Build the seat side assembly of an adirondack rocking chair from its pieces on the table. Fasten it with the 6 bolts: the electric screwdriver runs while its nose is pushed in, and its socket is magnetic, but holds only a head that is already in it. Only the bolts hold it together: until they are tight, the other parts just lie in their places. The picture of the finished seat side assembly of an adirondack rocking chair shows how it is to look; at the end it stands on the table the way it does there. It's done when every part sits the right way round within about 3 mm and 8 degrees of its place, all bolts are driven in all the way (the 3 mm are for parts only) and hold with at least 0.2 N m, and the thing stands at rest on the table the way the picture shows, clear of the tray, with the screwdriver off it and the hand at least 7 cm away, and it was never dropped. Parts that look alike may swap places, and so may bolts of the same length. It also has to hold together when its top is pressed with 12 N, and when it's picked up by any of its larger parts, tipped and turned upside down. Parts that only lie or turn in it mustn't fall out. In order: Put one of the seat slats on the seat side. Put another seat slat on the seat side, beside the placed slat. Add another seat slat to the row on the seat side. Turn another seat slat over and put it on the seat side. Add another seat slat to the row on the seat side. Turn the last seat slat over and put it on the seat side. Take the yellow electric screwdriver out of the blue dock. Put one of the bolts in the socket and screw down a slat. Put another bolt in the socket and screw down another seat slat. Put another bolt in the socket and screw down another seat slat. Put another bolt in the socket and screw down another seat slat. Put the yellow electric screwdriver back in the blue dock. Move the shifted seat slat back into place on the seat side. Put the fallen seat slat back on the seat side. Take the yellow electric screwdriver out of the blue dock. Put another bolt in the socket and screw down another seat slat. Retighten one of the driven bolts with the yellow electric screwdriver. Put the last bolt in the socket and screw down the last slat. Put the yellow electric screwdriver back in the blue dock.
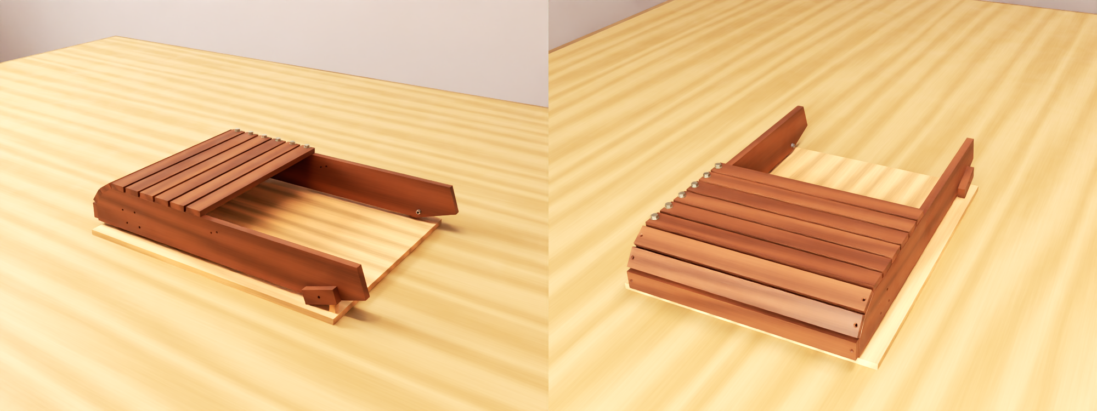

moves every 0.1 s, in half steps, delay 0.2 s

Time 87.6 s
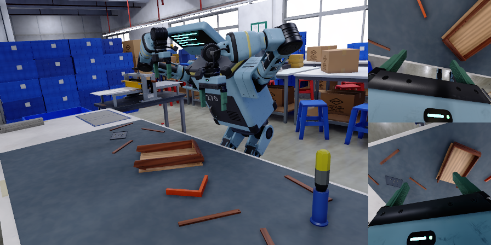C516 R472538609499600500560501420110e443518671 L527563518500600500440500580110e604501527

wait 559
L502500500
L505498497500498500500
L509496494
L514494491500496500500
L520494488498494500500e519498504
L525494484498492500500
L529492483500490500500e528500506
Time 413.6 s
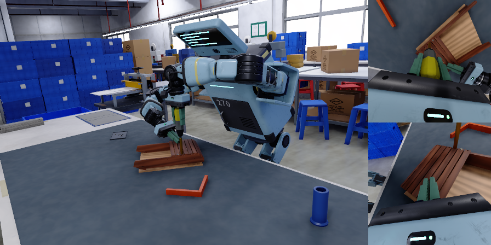C516 R488614567563549440431500428004e451574676 L491581531500600499433500574033e558525492

hold
L498512498
hold
hold
hold
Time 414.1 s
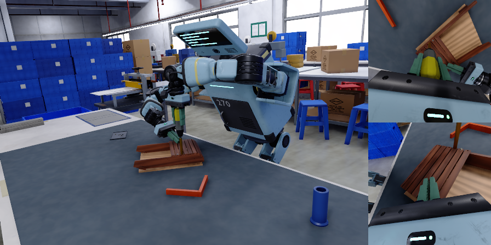C516 R488614567563550440431500428004e451574676 L491581531500600500433500574033e557525492

hold
hold
hold
hold
hold
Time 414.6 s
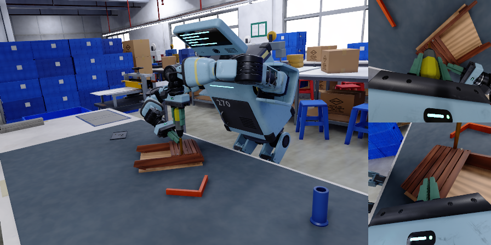C516 R488614567563550440431500428004e451574676 L491581531500600500433500574033e557525492

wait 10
L500506500
R500508498 L500502500
L500494500
L500488502
R500508502 L498484502
L498474500
R499500504 L500464498
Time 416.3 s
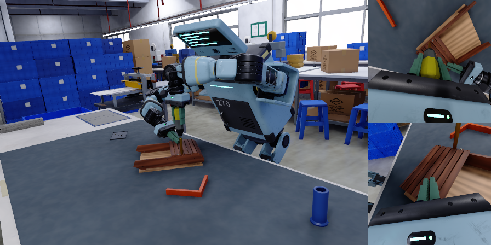C516 R488614567563549440431500428004e451574676 L491580531500600499433500574033e558525492

R493486508 L501454494
R483468516506502499500 L507444478
R471456529511506495500 L521438456e534472488
R454462545526518488500 L533434444
R437482559547532480504 L536434439
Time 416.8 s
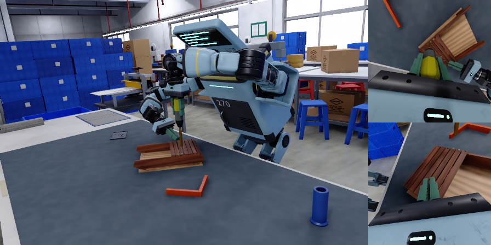C516 R486609570562551441430503429004e451572678 L492568528500600500433500574033e559521492

R425496570558540473500 L531446444
R420500575560546473500 L525458454
R419502577560550475500 L518472469
R419502577558554475503
R419504577557556477500e511468530
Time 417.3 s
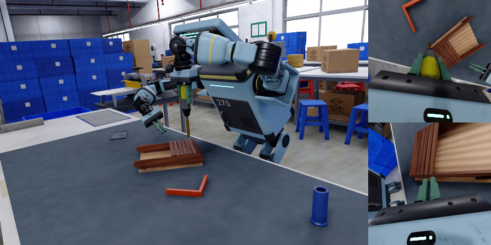C516 R467605587555565447416544468006e452560690 L501554513500600500433500574033e571516488

R420506575555558480500 Le503494503
R420506575553560480500
R420506577551562483500
R421506579550564485500
R423506578548566487505
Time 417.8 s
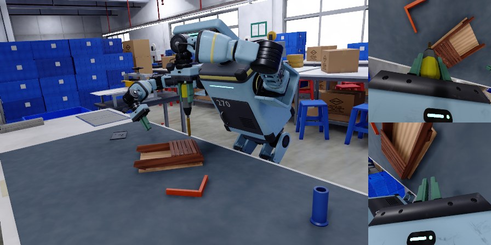C516 R442606610542581459434558548008e456552700 L501553513500600500433500574033e572515488

R425506578545568490500
R426502573543570491500e504484507
R424502574541572493500
R420504575538574496500
R420506575536574498500
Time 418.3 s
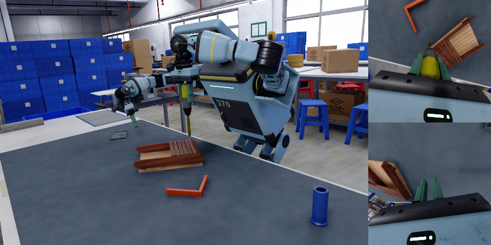C516 R423607629530591472482534592013e458550702 L501553513500600500433500574033e572516488

R418504573535574501500
R419504571531576503500
R423504570528578506504
R425504571526578509500e493490485
R425504571525576511500
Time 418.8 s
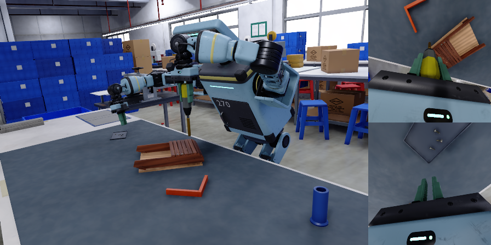C516 R401608649515598486551504586013e457548701 L501553512500600500433500574033e572516488

R430514566521570512500
R444532555515556511500
R463536535508536508500
R482534512
R494524501502502502503
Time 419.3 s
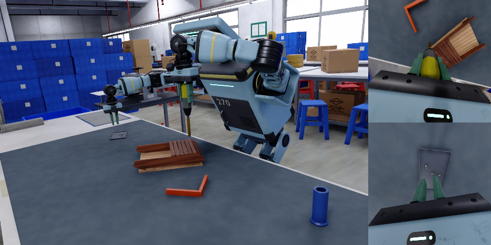C516 R384612667502600499592499540017e455548696 L501553512500600500433500574033e572515488

hold
R500502498500500502495
hold
hold
hold
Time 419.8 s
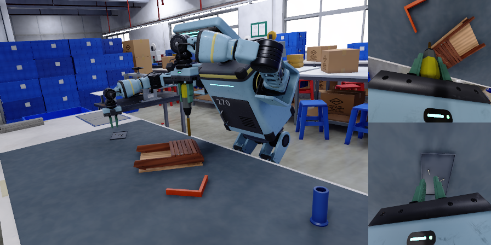C516 R383617667500600501593500537015e454550695 L501553513500600500433500574033e572515488

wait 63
R500502502500498500500
R502512502500486500500
R502526502500472500500
R502538500500462500500
R502544498500460500500
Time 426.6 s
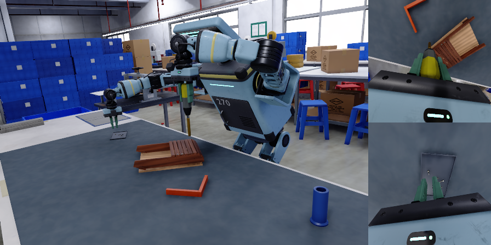C516 R383618667500600501590500544015e454550695 L501553513500600500433500574033e572515488

R501540496500472500500
R500528498500486500500
R500516498
R500510500
R500506500
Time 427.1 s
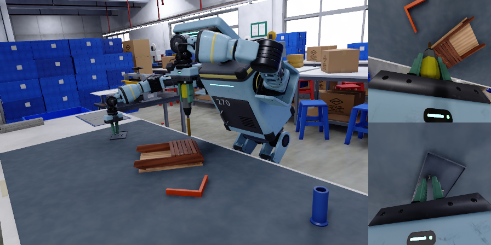C516 R383628667500600501576499565015e453554693 L501553512500600500433500574033e572515488

R500504500
hold
R500500500500500500497
hold
R500500500500500500497
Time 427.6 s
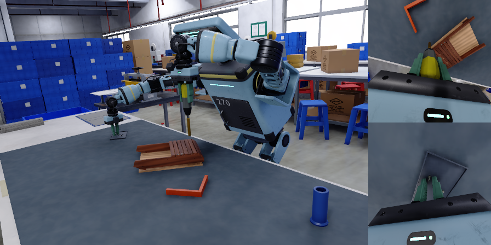C516 R383629667500600500576499565013e453554692 L501553513500600500433500574033e572515488

hold
R500500500500500500497
hold
hold
hold
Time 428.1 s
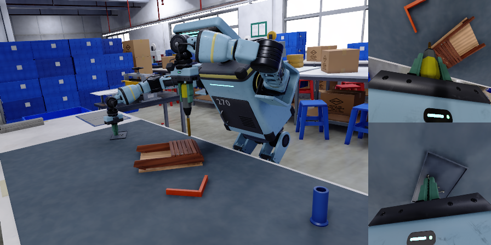C516 R383629667500600501576499565002e453554692 L501553513500600500433500574033e572515488

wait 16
R500498500
R500488502
R504472499
R511450494500492498500
R522438487498478498500
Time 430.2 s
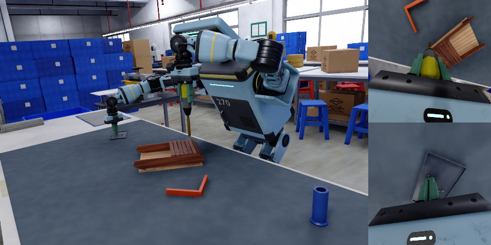C516 R383626667500600501576499565002e453553693 L501553513500600500433500574033e572515488

R547448469495452497500
R570466454493428497500
R587476450493416497500
R595480449491410496500
R595482447489410496500
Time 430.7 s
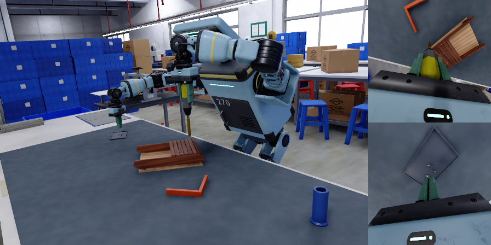C516 R395615659502600498543501590002e457550701 L501553513500600500433500574033e572515488

R593484447487410499500e518492525
R590486446487410499500
R592488443485410499500
R592490443484414499500
R589488440480418500500
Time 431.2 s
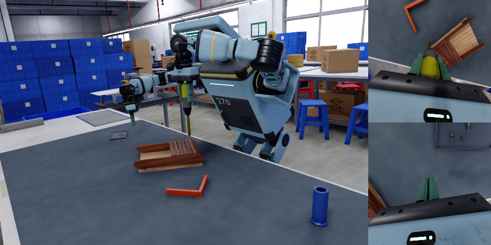C516 R423610643509599491452512587002e463548710 L501553513500600500433500574033e572514488

R586488432478422501500
R580488427475428499500
R579490419473434498500e483496479
R578492416469440497500
R574494414466446495500
